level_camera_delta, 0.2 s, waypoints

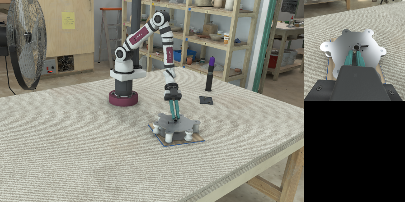R 147 586 1273, 13 62 -78, -99 0 -16, 11. Camera 1419, 2 37 93, 100 -6 0

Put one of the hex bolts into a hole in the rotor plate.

R501499500500499500514
